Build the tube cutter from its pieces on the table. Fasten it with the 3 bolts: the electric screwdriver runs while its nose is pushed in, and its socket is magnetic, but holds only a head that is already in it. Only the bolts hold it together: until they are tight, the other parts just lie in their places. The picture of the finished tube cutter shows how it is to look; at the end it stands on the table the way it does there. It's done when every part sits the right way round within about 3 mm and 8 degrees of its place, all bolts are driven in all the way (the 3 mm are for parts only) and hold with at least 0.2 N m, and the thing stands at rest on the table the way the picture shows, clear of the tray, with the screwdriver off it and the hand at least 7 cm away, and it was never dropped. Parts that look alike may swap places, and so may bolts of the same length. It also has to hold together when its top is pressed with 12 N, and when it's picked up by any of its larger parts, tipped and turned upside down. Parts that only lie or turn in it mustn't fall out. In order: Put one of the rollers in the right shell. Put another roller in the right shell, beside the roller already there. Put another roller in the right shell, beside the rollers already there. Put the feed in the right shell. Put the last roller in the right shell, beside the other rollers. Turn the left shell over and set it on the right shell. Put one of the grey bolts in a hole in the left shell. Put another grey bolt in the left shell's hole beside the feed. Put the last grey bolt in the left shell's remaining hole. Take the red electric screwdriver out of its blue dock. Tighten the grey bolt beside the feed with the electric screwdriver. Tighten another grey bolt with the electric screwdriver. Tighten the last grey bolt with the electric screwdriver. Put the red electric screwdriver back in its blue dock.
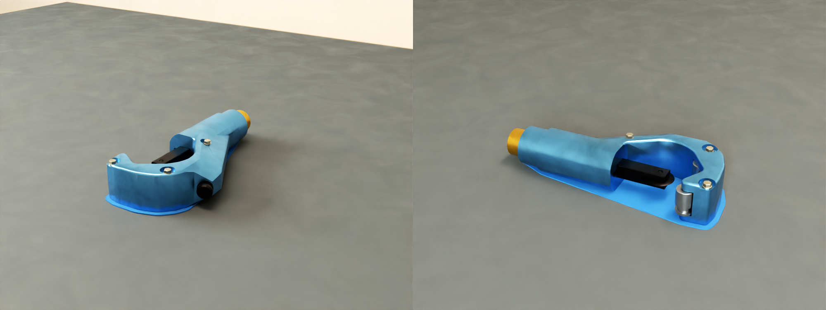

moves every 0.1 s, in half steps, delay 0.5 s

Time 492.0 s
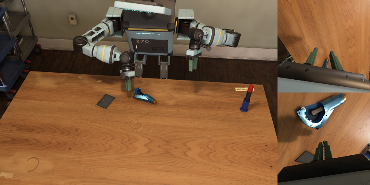C544 R476830596500589455562464430006e398771643 L574787592497594465440470426040e640765641

R521524502
R504518501500498502500
hold
R500504500
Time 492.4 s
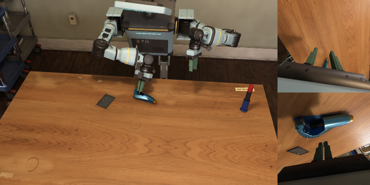C544 R494835597469579447584496446006e438768626 L574787592497594465440470426040e640765641

hold
hold
hold
hold
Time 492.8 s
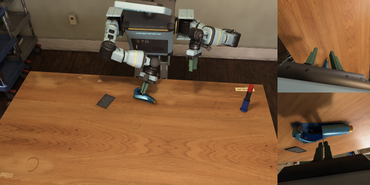C544 R497838597466577446585501448006e443770625 L574787592497594465440470426040e640765641

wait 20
R500502500
R498504500
R498504500
R500504498
hold
hold
R500502500
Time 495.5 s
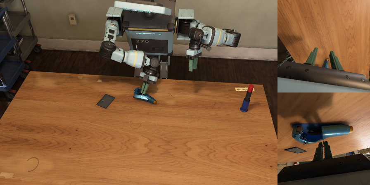C544 R497839597466577446585501448006e443770625 L574787592496594465440470426040e640765641

hold
R498502500
hold
R500500498
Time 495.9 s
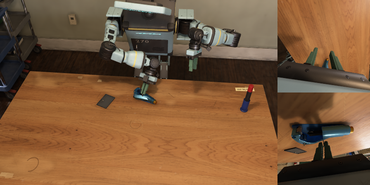C544 R497840597466577446585501448006e443771625 L574787592496594465440470426040e640765641

hold
R500502500
hold
hold
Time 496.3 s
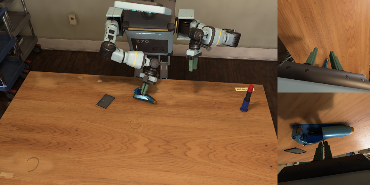C544 R497840597466577446585501448006e443771625 L574787592496594465440470426040e640765641

R498500500
R498502500
R500502500
R500502500
R500502500
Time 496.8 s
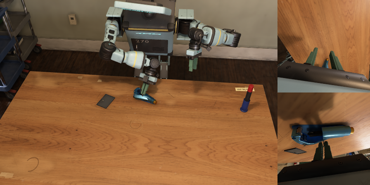C544 R497840597466577446585500448006e443771625 L574787592496594465440470426040e640765641

R500504500
hold
hold
hold
R500502500
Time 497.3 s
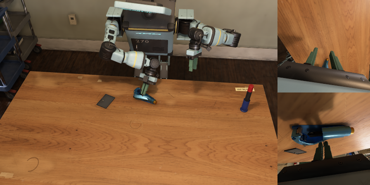C544 R497841597466577446585501448006e443771625 L574787592496594465440470426040e640765641

hold
hold
hold
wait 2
R500500500500500500515
